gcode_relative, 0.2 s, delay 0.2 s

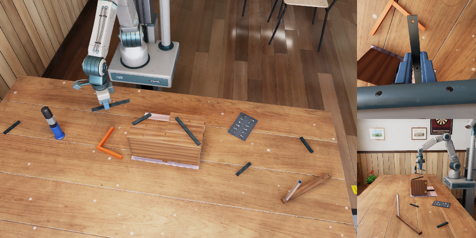R 508 -2 975, 0 -1 -100, -88 -48 0, 13. Base. Camera 1256 423 1937, -60 -9 -80, -15 99 0

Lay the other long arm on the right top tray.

G91 G1 X16.5 Y43.0 Z5.0 A-0.3 B0.0 C4.7 S0.0
